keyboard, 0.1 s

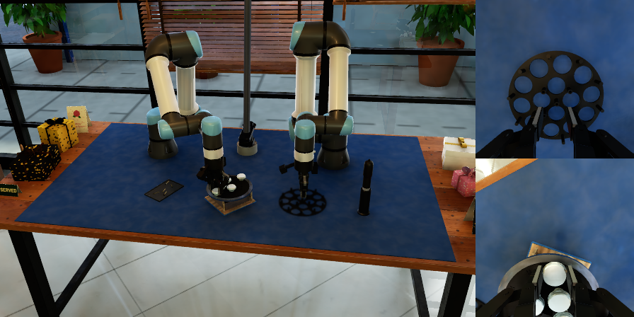R -129 1007 1558, 0 100 0, -82 0 58, 36. L 220 1040 1574, 0 100 2, 2 -2 100, 36. Camera 1867, -2 49 87, 100 4 0

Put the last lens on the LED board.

R> z14
